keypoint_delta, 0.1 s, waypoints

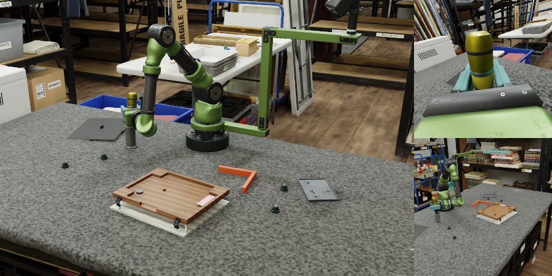R -290 588 1798, -40 1 92, 92 0 40, 44. Camera 731, 0 36 93, 100 -1 0

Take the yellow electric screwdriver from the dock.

R503447498507499504488499496
